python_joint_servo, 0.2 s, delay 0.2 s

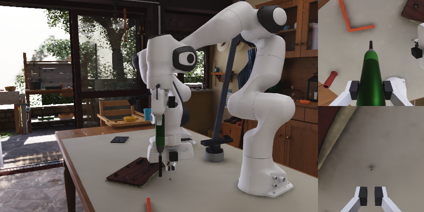R joints 25 37 35 120 -37 35 6, 336 140 60, 0 0 -100, -98 18 0, 10. L joints -22 -25 26 145 13 58 -35, 470 317 312, 1 0 -100, -50 -86 0, 33. Camera 863 1145 487, -42 -90 -14, -90 43 -1
right.servo_j([0.436, 0.642, 0.603, 2.088, -0.646, 0.608, 0.110])
right.gripper.move(0.010)
left.servo_j([-0.380, -0.437, 0.461, 2.532, 0.227, 1.013, -0.608])
left.gripper.move(0.033)

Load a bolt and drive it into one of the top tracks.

right.servo_j([0.456, 0.728, 0.580, 2.052, -0.741, 0.572, 0.068])
left.servo_j([-0.380, -0.438, 0.460, 2.529, 0.227, 1.017, -0.608])
left.gripper.move(0.000)
